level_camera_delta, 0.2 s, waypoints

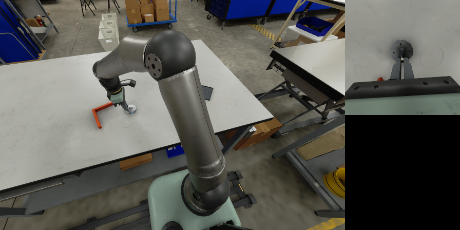R -249 516 442, 8 100 3, 23 1 -97, 6. Base. Camera 548, 0 80 60, 100 0 0

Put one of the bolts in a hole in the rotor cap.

R499500500502500491494 B500500500
